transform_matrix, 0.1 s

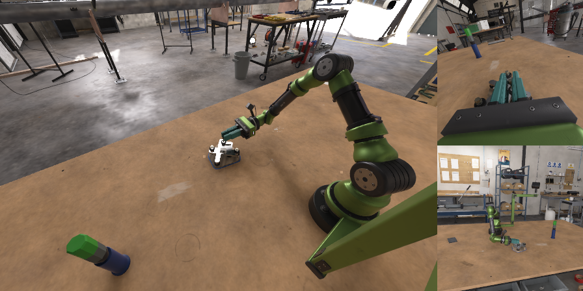R 454 115 86, 17 98 -13, 98 -17 0, 14. Camera 46 452 550, 57 -42 -70, -59 -80 0
matrix: 0.023 0.985 0.173 0.454 0.129 -0.175 0.976 0.115 0.991 0.000 -0.131 0.086; gripper: 0.014

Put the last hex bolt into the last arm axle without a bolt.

matrix: 0.022 0.984 0.174 0.454 0.130 -0.176 0.976 0.115 0.991 0.001 -0.132 0.078; gripper: 0.009
